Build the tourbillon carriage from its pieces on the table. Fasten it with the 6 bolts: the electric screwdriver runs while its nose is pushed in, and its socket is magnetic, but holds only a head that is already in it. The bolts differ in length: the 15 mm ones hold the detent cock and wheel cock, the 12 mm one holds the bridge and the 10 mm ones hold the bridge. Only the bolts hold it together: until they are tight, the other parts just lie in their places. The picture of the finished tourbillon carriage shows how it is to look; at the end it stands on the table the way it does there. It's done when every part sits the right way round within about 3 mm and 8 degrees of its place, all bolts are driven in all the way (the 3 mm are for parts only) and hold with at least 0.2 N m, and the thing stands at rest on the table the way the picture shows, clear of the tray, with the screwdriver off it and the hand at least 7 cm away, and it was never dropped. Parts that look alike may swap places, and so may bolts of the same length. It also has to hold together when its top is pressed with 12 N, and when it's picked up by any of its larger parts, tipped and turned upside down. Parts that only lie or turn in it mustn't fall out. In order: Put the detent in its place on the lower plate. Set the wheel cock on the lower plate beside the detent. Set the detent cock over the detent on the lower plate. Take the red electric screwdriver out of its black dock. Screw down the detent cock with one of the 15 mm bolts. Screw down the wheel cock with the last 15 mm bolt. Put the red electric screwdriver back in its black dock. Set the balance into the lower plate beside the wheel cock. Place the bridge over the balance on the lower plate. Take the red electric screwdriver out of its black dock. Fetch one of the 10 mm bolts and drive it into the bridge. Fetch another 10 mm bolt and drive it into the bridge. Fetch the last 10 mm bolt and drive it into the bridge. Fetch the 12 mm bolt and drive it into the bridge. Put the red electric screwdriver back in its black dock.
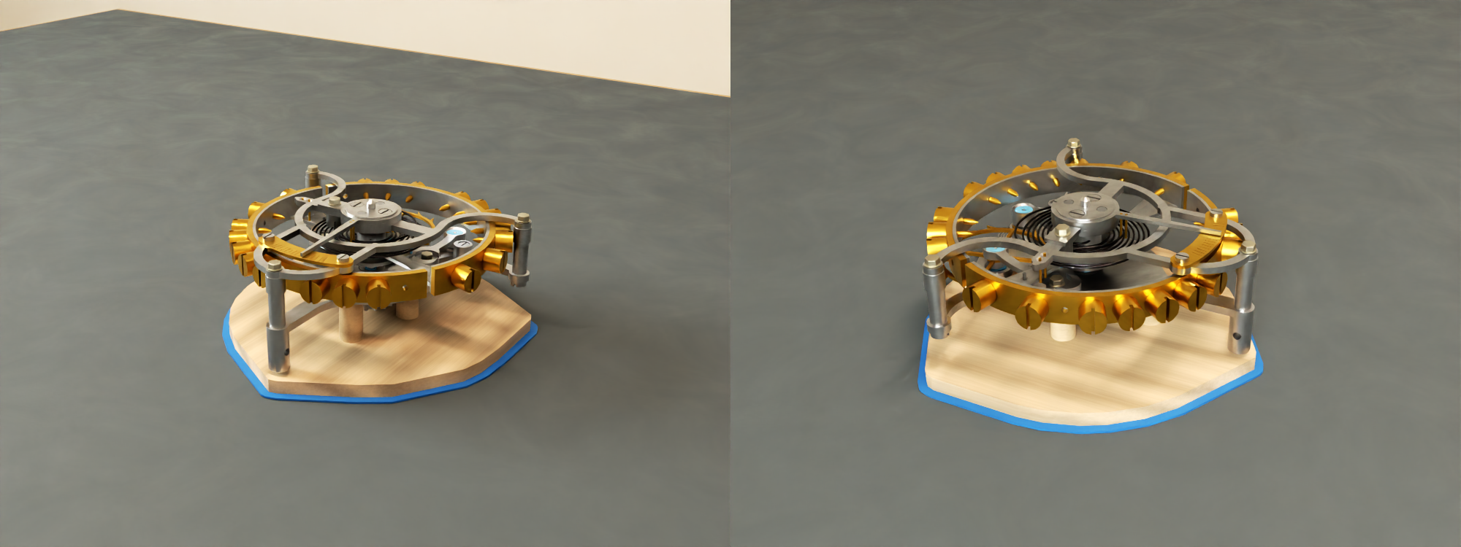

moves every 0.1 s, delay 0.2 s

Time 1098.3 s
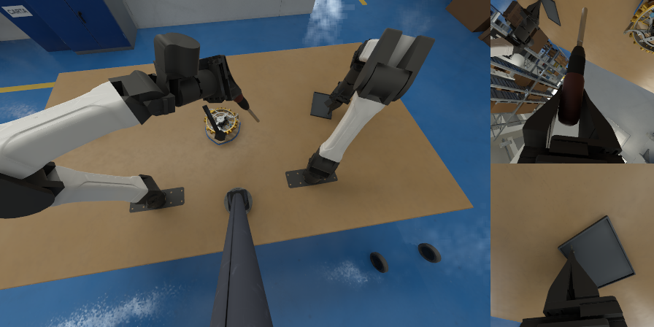C567 R596651374501600493424506565000 L493594347558544569419543540034

R502505499499499500500
R502506499
R501507499
R501507500
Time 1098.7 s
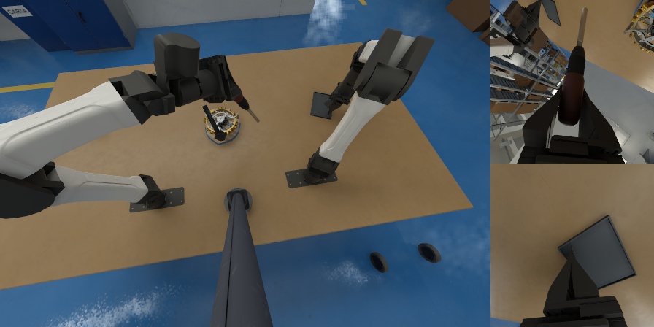C567 R596652375501600493424505565000 L493594347558544569419543540034

R502507501
R502507503
R502507507
R502507508
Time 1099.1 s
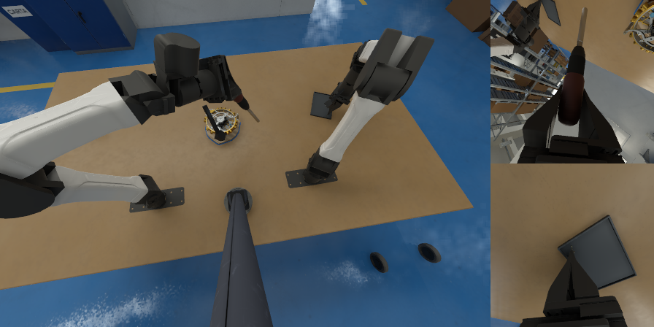C567 R596652375501600493424505565000 L493594347558544569419543540034

R502507508
R502506508
R502502507
R501497506501501499514
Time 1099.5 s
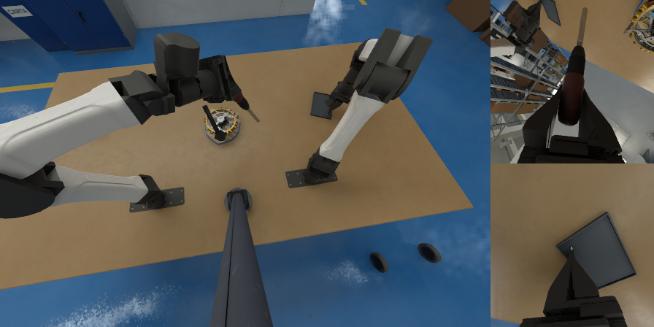C567 R596652376501600491424506565000 L493594347558544569419543540034

R498491502501501499511
R496487499
R495486497
R496487497
